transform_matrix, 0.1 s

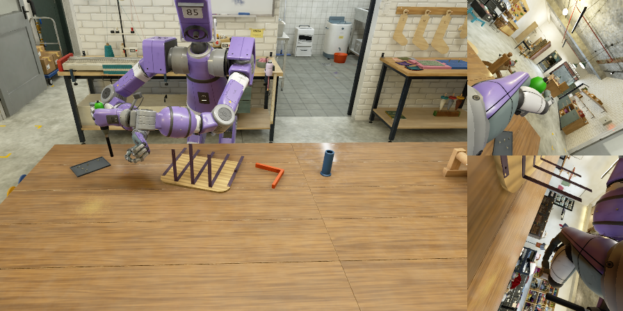R 498 -182 885, 92 -31 -24, 35 93 12, 0, tips 18 39 106, 20 51 108, 7 45 64, -10 43 57. L 466 -296 1088, -64 -77 -2, -77 64 0, 0, tips 35 -64 103, 20 -38 67, 5 -37 67, -10 -35 61. Base. Camera 1486 408 1547, -85 -15 -50, -18 98 2
right matrix: -0.183 0.346 0.920 0.498 0.188 0.931 -0.312 -0.182 -0.965 0.116 -0.235 0.885; gripper: 0.000; thumb: 0.018 0.039 0.106; index: 0.020 0.051 0.108; middle: 0.007 0.045 0.064; ring: -0.010 0.043 0.057
left matrix: -0.009 -0.768 -0.640 0.466 -0.016 0.640 -0.768 -0.296 1.000 0.003 -0.018 1.088; gripper: 0.000; thumb: 0.035 -0.064 0.103; index: 0.020 -0.038 0.067; middle: 0.005 -0.037 0.067; ring: -0.010 -0.035 0.061
base: 0.000 0.000 0.000

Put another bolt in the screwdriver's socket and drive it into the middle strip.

right matrix: -0.181 0.347 0.920 0.498 0.188 0.931 -0.314 -0.182 -0.965 0.116 -0.234 0.885; thumb: 0.019 0.049 0.100; index: 0.021 0.041 0.101
left matrix: -0.012 -0.768 -0.640 0.466 -0.019 0.640 -0.768 -0.296 1.000 0.003 -0.023 1.088; thumb: 0.034 -0.066 0.102; index: 0.022 -0.047 0.058; middle: 0.005 -0.045 0.060; ring: -0.010 -0.044 0.053
